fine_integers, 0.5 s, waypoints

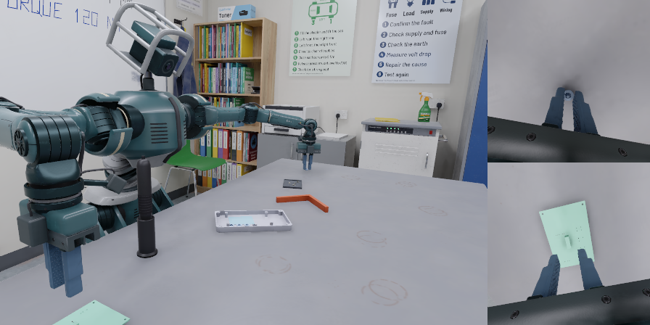R 435 -590 103, 0 0 -100, 100 -3 0, 28. L 395 682 21, 0 0 -100, 85 53 0, 14. Base. Camera 856 -839 379, -46 86 -22, 88 48 2
43455,-59026,10316,-22528,-21874,-59,2835,39529,68174,2129,15250,27454,35,1427,0,0,0

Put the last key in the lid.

43442,-59039,10318,-22530,-21876,-67,2835,39959,64087,7081,16301,26815,78,35,3,-13,-1
